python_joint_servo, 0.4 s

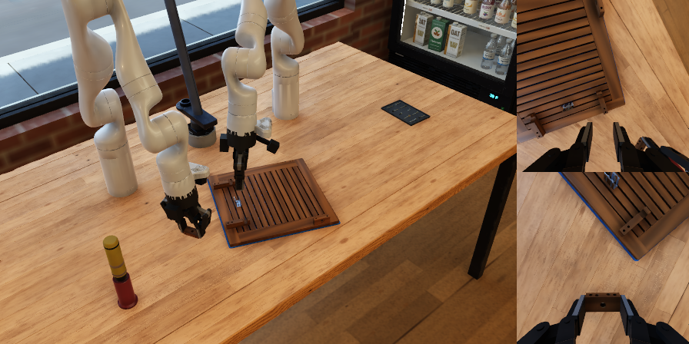R joints -9 29 -10 115 -2 38 -61, 439 -309 853, -3 11 -99, 90 44 2, 44. L joints 51 40 2 78 -5 53 -97, 429 -143 920, 7 -16 -98, 76 -63 16, 29. Camera 1337 -752 1770, -64 47 -61, 62 79 -4
right.servo_j([-0.157, 0.513, -0.169, 2.007, -0.041, 0.656, -1.073])
right.gripper.move(0.044)
left.servo_j([0.896, 0.692, 0.028, 1.362, -0.087, 0.917, -1.699])
left.gripper.move(0.029)

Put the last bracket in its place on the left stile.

right.servo_j([-0.296, 0.528, -0.320, 1.953, -0.067, 0.754, -0.757])
right.gripper.move(0.034)
left.servo_j([0.734, 0.495, -0.101, 1.633, -0.112, 0.710, -1.363])
left.gripper.move(0.026)
